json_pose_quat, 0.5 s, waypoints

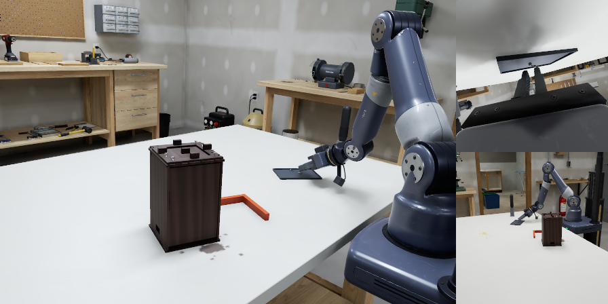R 502 -215 32, 83 -11 -54, 14 99 0, 13. Base. Camera -118 867 436, 64 -71 -29, -73 -68 6
{"arm": {"position": [0.502, -0.215, 0.032], "rotation": [0.478, 0.060, 0.875, -0.032], "gripper": 0.013}, "base": [0.000, 0.000, 0.000]}

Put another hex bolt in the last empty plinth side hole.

{"arm": {"position": [0.509, -0.216, 0.016], "rotation": [0.478, 0.064, 0.875, -0.034]}}
